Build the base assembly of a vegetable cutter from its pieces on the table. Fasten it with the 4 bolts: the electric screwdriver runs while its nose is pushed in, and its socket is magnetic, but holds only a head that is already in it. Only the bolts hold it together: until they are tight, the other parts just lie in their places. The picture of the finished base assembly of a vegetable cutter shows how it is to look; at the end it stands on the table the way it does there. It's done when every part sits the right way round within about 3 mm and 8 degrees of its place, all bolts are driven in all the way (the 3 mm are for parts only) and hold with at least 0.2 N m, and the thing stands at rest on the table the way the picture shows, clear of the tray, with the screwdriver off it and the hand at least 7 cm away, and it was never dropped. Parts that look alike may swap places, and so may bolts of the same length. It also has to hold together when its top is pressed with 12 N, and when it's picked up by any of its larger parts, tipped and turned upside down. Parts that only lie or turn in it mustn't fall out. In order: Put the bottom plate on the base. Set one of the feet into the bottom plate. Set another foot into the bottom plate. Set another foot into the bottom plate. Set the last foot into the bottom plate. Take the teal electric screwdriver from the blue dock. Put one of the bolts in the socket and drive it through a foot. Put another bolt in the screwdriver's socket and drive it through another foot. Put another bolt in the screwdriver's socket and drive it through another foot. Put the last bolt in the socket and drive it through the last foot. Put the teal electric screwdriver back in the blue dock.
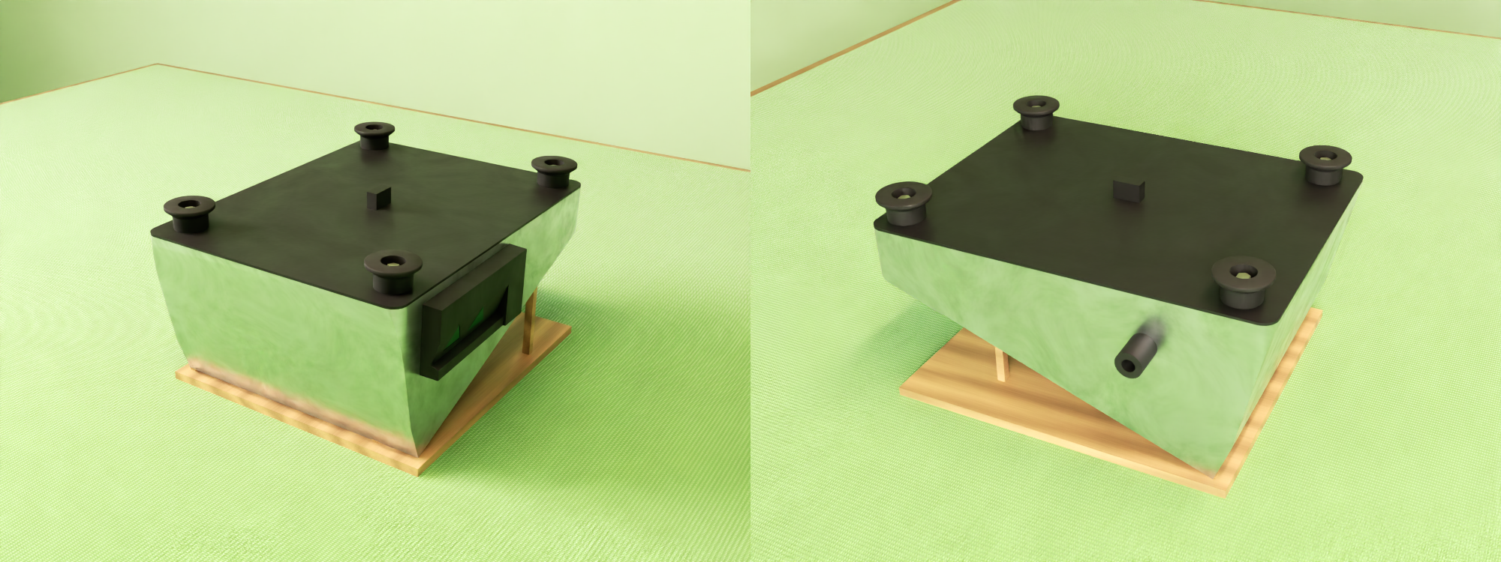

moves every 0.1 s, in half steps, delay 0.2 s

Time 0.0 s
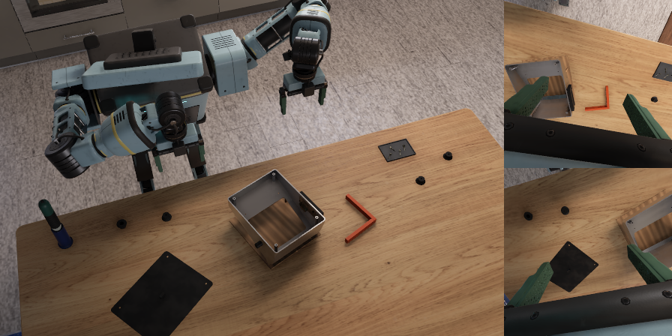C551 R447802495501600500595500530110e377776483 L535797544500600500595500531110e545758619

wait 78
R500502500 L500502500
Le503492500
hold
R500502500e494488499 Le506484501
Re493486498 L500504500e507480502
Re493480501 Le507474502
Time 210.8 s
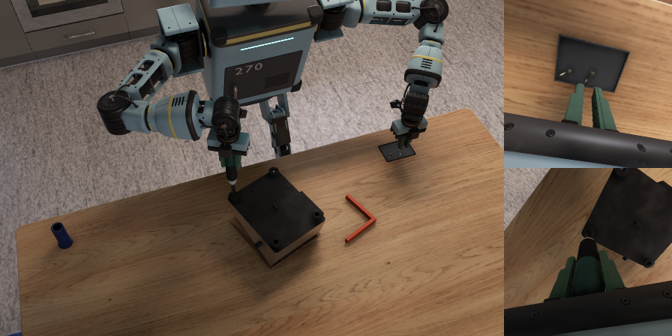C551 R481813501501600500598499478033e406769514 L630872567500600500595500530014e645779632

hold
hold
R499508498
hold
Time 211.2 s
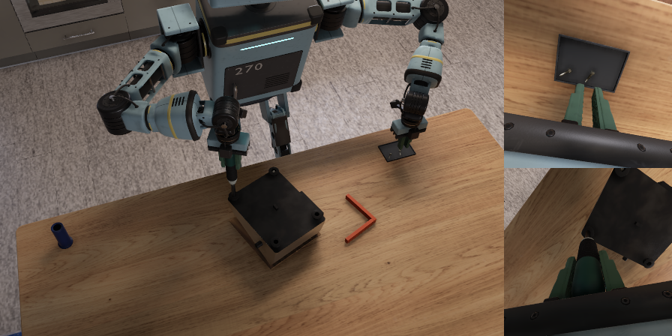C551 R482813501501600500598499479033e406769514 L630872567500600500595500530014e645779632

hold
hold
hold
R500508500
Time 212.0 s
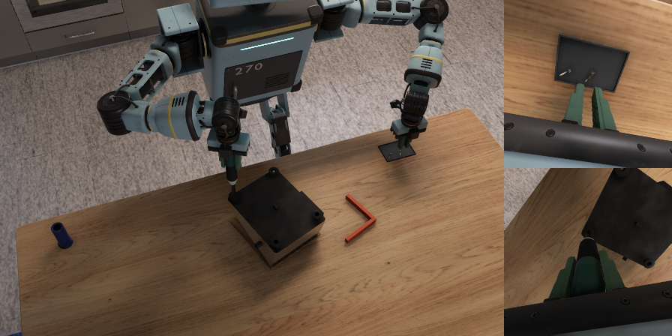C551 R481813501501600500598499478033e406769514 L630872567500600500595500530014e645779632

R499506498
R499500498
R499496498
R500496500
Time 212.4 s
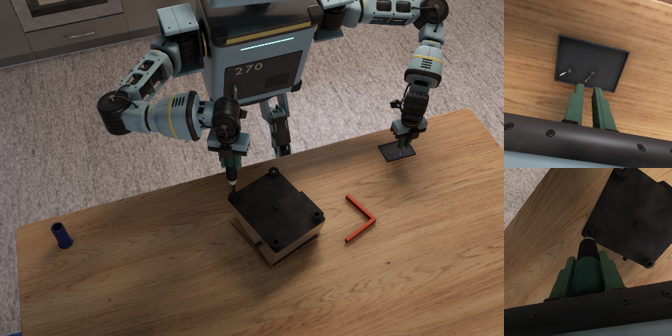C551 R481813501501600500598499478033e406769514 L630872568500600500595500530014e645779632

R500498500
R500498500
hold
hold
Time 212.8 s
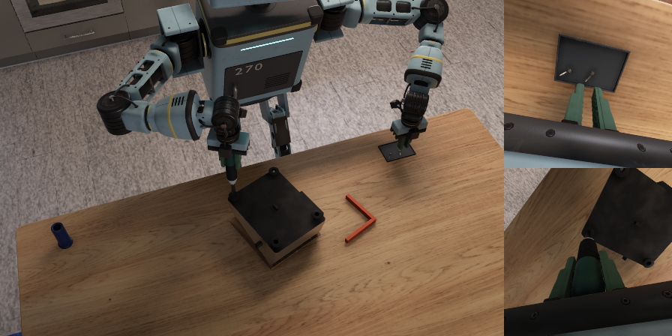C551 R481812501501600500598499478033e406769514 L630872567500600500595500530014e645779632

hold
hold
hold
hold
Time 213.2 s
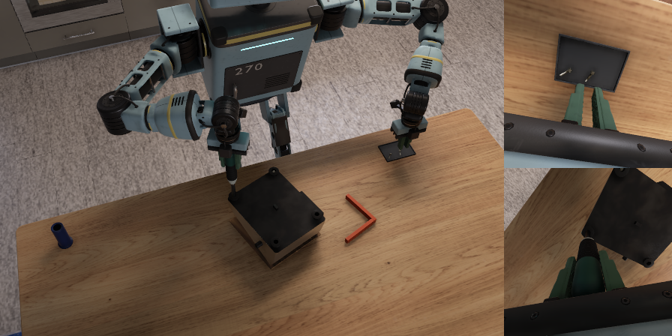C551 R481812501501600500598499478033e406769514 L630872567500600500595500530014e645779632

hold
hold
hold
hold
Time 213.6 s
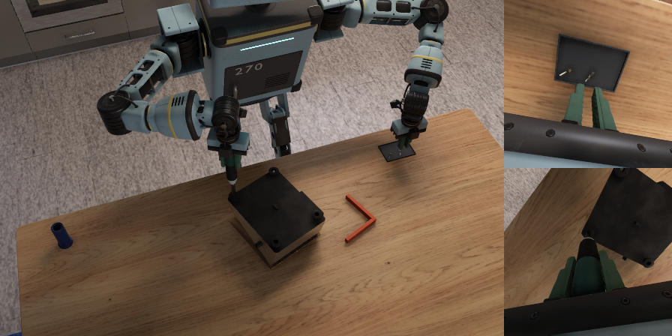C551 R481812501501600500598499478033e406769514 L630872567500600500595500530014e645779632

hold
hold
hold
hold
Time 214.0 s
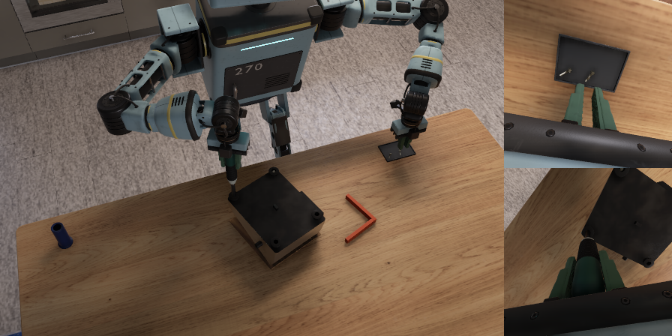C551 R481812501501600500598499478033e406769514 L630872567500600500595500530014e645779632

hold
hold
hold
hold
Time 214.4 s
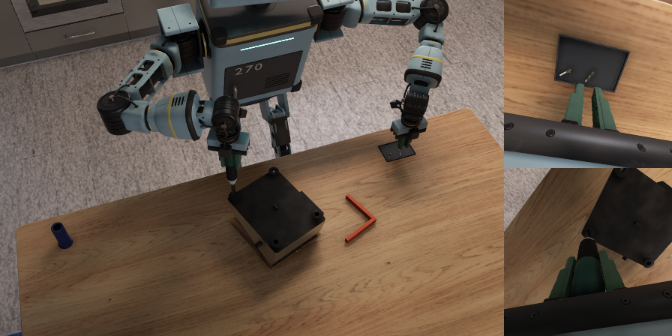C551 R481812501501600500598499478033e406769514 L630872567500600500595500530014e645779632

hold
hold
hold
hold
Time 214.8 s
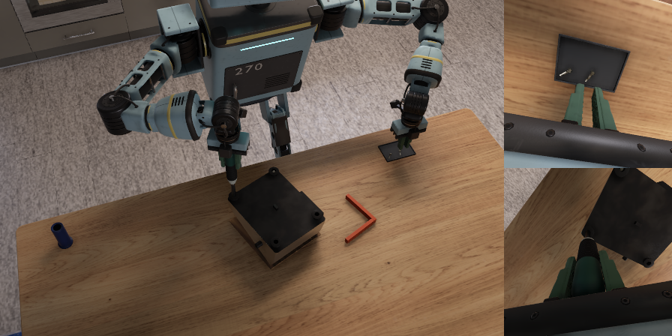C551 R481812501501600500598499478033e406769514 L630872567500600500595500530014e645779632

hold
hold
hold
hold
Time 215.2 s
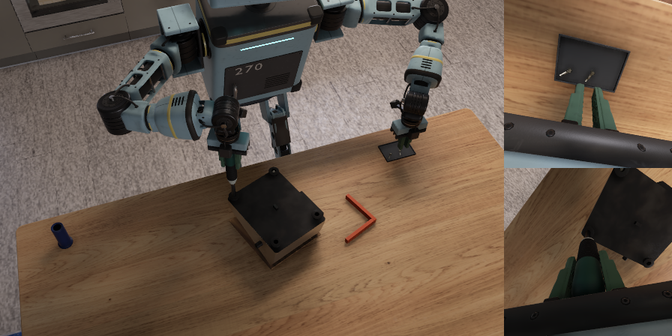C551 R481812501501600500598499478033e406769514 L630872567500600500595500530014e645779632

hold
hold
hold
hold
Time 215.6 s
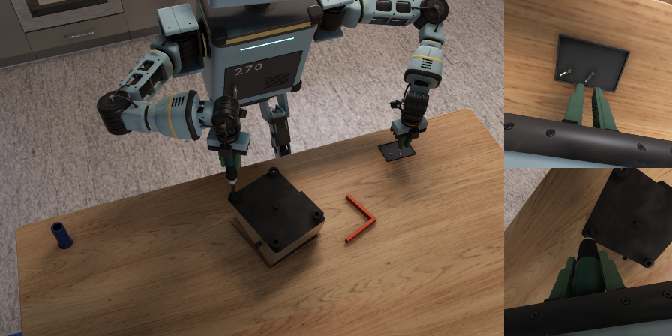C551 R481812501501600500598499478033e406769514 L630872567500600500595500530014e645779632

hold
hold
hold
hold
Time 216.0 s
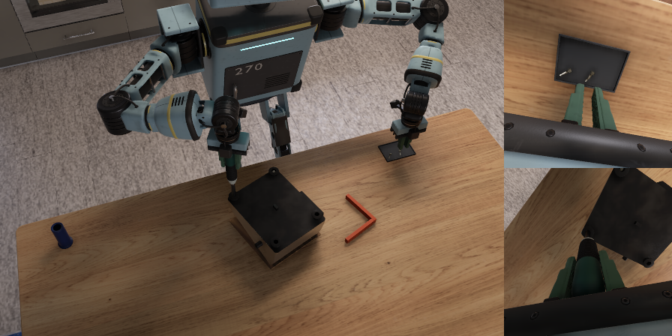C551 R481812501501600500598499478033e406769514 L630872567500600500595500530014e645779632

hold
hold
L500500500500500500505
R500486500 L499510506500504500500
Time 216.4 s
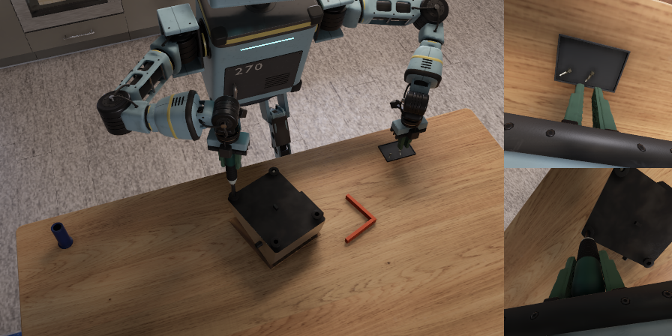C551 R481812501501600500598499478033e406769514 L630872567500600500595500530014e645779632

R500466500 L500524513500510500497
R512452503 L499532518500514500500
R532456505 L499534518500512500500
R556460507 L500528513500508500500
